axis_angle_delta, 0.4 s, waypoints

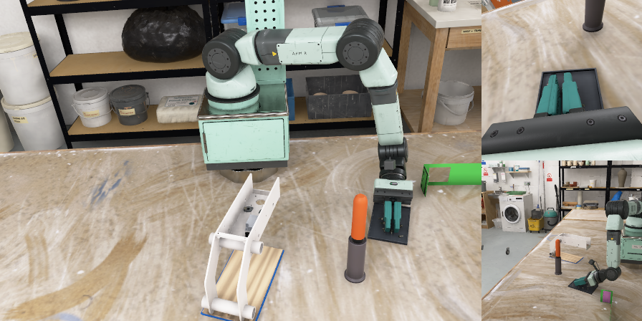R 336 375 781, 87 -16 -47, -19 -98 0, 10. Camera 1247 88 1579, -84 -8 -54, -4 100 -8

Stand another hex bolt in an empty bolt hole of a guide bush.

position: 0.0 0.0 0.0; rotation: -0.01 -0.02 -1.00 0.5; gripper: 0.0
